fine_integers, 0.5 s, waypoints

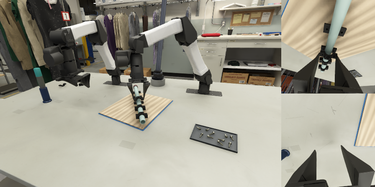R 399 -296 114, -7 0 -100, -1 100 0, 75. L 356 1 65, 30 16 -94, -47 88 0, 48. Camera 971 268 381, -84 -35 -41, -37 93 -4
39878,-29616,11444,202,-30734,-25,7500,35624,82,6526,-6744,27209,1200,4839

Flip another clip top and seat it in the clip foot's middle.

39874,-29598,11443,210,-30734,-23,7500,35444,-74,5750,-6735,27210,1208,4535
